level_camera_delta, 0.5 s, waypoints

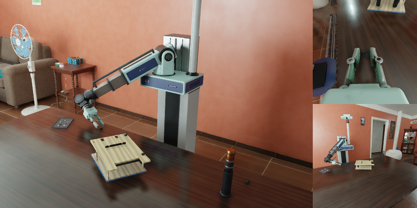R -336 764 1682, 61 44 -65, -73 0 -68, 27. Base. Camera 792, 1 35 94, 100 -3 0

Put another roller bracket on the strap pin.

R501513498500499500500 B500500500
